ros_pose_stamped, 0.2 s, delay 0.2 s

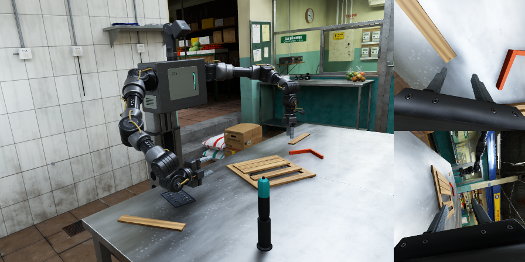R 541 -250 129, 0 100 0, 0 0 100, 54. L 491 509 71, 0 0 -100, 73 -69 0, 57. Base. Camera 1372 -1080 588, -71 66 -25, 69 72 -7
right_pose: {position: {x: 0.5407, y: -0.2504, z: 0.1290}, orientation: {x: -0.002, y: 0.708, z: 0.706, w: 0.000}}
right_gripper: {position: 0.0541}
left_pose: {position: {x: 0.4911, y: 0.5087, z: 0.0713}, orientation: {x: 0.919, y: 0.395, z: 0.000, w: 0.001}}
left_gripper: {position: 0.0573}
base: {forward: 0.0000, left: 0.0000, turn_left: 0.000}

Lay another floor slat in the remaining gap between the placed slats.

right_pose: {position: {x: 0.5409, y: -0.2506, z: 0.1289}, orientation: {x: -0.002, y: 0.708, z: 0.706, w: 0.000}}
left_pose: {position: {x: 0.4809, y: 0.5807, z: 0.0693}, orientation: {x: 0.789, y: 0.614, z: -0.001, w: -0.002}}
